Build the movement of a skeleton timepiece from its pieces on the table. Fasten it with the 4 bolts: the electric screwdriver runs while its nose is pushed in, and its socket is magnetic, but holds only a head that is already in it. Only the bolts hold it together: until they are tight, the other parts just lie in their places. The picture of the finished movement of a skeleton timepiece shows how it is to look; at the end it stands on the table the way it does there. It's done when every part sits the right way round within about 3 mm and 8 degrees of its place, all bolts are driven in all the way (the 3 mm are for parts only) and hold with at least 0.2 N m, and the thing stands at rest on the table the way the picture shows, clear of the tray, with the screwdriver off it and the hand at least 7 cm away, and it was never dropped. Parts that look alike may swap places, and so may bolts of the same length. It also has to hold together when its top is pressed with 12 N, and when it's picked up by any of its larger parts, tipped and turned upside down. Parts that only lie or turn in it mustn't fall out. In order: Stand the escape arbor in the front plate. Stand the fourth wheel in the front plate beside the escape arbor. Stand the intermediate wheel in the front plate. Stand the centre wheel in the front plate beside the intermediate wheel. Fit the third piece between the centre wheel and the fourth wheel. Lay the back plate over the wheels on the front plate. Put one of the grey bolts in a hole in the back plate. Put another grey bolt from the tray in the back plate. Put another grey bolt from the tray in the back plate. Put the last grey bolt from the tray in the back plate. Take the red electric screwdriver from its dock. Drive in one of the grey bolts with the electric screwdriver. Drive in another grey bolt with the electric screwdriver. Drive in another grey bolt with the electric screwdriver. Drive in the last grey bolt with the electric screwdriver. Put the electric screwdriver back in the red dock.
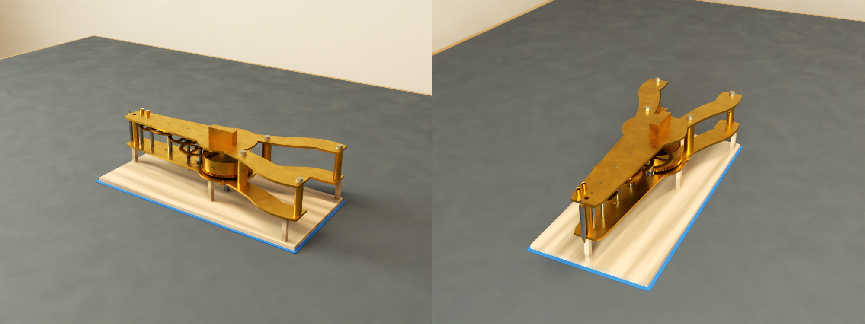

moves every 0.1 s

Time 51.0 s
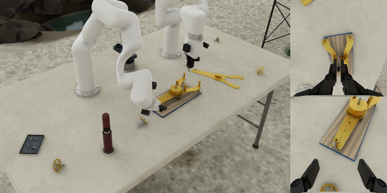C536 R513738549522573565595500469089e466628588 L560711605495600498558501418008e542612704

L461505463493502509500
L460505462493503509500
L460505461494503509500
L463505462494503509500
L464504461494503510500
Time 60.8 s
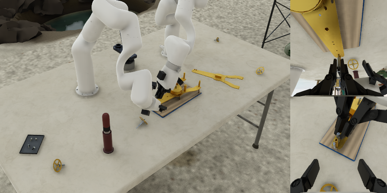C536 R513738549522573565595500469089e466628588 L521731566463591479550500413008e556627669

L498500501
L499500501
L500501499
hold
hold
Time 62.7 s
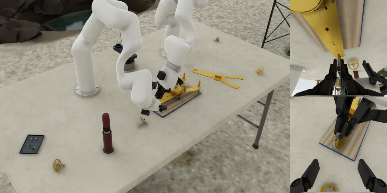C536 R513738549522573565595500469089e466628588 L521731566463591479550500413008e556627669

L500502500
L500502500
L500501500
L500501500
L500502500
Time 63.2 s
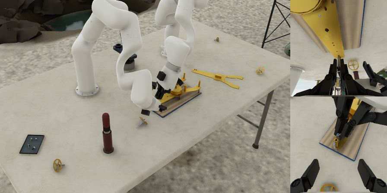C536 R513738549522573565595500469089e466628588 L521732566463591479550500413008e556627669

hold
L500501500
L500501500
L500502500
L500502500
L500502500
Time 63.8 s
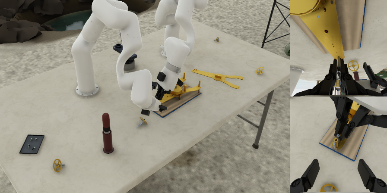C536 R513738549522573565595500469089e466628588 L521733566463591479550500413008e556628668

L500502500
L500502500
L500502500
hold
L500502500
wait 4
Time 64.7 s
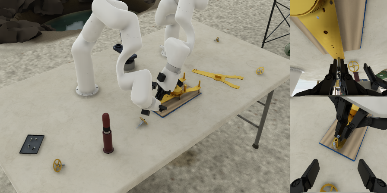C536 R513738549522573565595500469089e466628588 L521734566463591479550500413008e556628668

Le486498500
L500502501500500500514
L499502501500500500508
hold
hold
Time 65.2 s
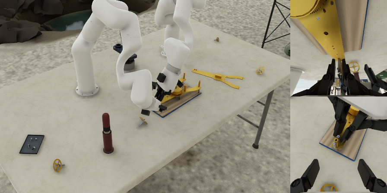C536 R513738549522573565595500469089e466628588 L521735566462590479550501413021e553628667

hold
hold
hold
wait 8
L500499500
L501496500
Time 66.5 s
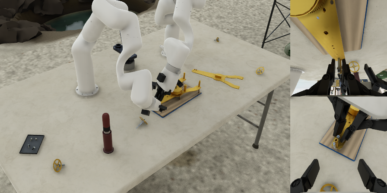C536 R513738549522573565595500469089e466628588 L520735566463590479550501413017e553627668

L501492500
L500487499
L500483499
L500481500
L500483500
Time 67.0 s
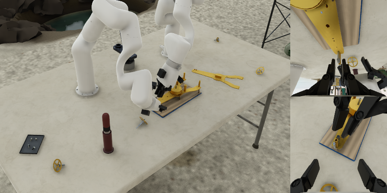C536 R513738549522573565595500469089e466628588 L521727565463590479550500413017e552625671

L499488500
L499492500
hold
L500498500
hold
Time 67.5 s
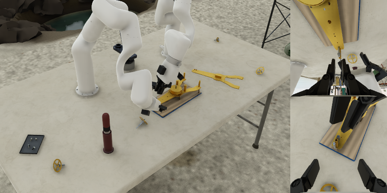C536 R513738549522573565595500469089e466628588 L520724566463590479550501413017e551624673

hold
hold
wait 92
L502500503501499499500
L506500508501498499500
L512499516502496498503
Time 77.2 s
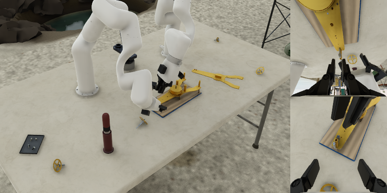C536 R513738549522573565595500469089e466628588 L522723568464591479552501414017e551623674

L518499526503493496500
L522498534504491494505
L526499541505489493500
L527500544506489493500
L528500545507489494503
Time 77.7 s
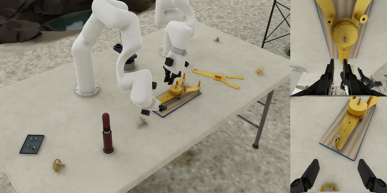C536 R513738549522573565595500469089e466629588 L535723588478596482566501425024e547615690

L529501546507488494505
L530499546507488494500
L529497545508489494503
L531497543508488495500
L531497543508488495500
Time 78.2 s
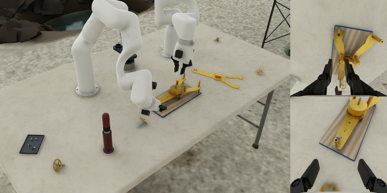C536 R513738549522573565595500469089e466629588 L551722613491599491582502443030e541612709

L531496544509488495503
L530496545509489496505
L529498546509489496500
L529498546509488496503
L528498545509488497500
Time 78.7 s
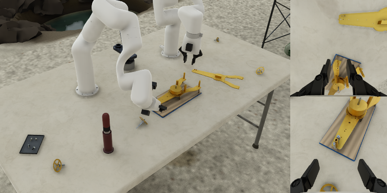C536 R513738549522573565595500469089e466629588 L566720638499600505593503462038e534613723

L529498546510488497500
L529496545510488497500
L529496545510488498504
L527498542509489498500
L525502540509490499500
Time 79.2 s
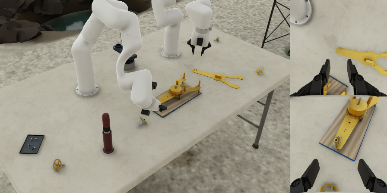C536 R513738549522573565595500469089e466628588 L580719662499598521599504484042e527615730

L524503536508491499500
L522505534508491499500
L520506534508491499500
L519506533508491500500
L520506531507491500500
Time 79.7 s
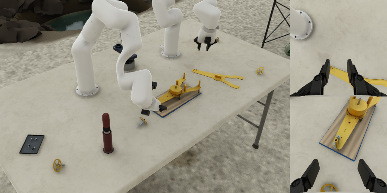C536 R513738549522573565595500469089e466628588 L591722680494594533600505501042e526615726

L521506532507491500500
L521506535507492500500
L520505535507492500500
L520505535507491500500
L521504535507491501500
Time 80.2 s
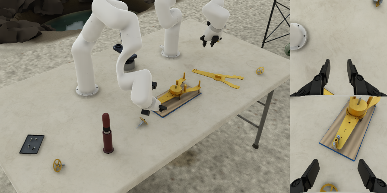C536 R513738549522573565595500469089e466628588 L602725699487590542598505519042e531613720

L522503534507492501500
L522503532507492501500
L522505531507492501500
L523506531507492501500
L522505532506491502500
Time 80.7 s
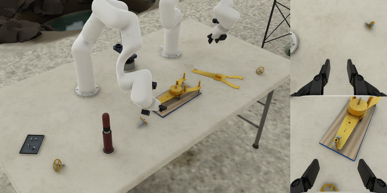C536 R513738549522573565595500469089e466628588 L613728717477583550594505535042e545611713

L521505533506491502500
L520506533506492502500
L519506532506492503500
L519504533507491503500
L518503531506492503500
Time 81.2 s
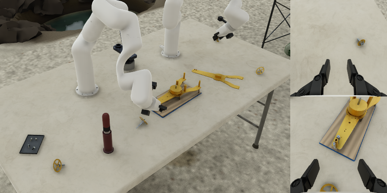C536 R513738549522573565595500469089e466628588 L623730733464577553587506549042e563614709

L519503531506492503500
L520503532506491503500
L520504531506492503500
L519505531505492503500
L515505526504493503500
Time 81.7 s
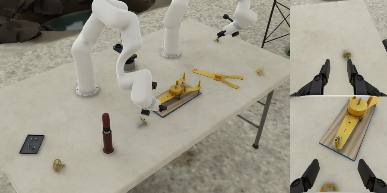C536 R513738549522573565595500469089e466628588 L634733751450568554576505564042e581622708

L512503521503495502500
L508501514502497502500
L506501508502498501500
hold
hold
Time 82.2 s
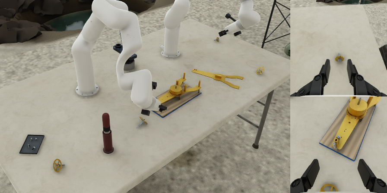C536 R513738549522573565595500469089e466628588 L637733757446565553573505568042e588627708

hold
hold
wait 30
L500501501
L499506502500498500500
L496513505500497500500
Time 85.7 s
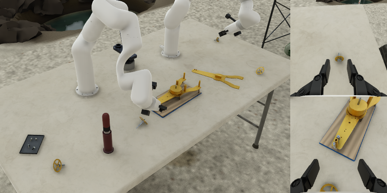C536 R513738549522573565595500469089e466628588 L637734757446565553572505569042e589627708

L493521508500496500500
L492524510500495500500
L492521509
L494514507499499500500
L494510504
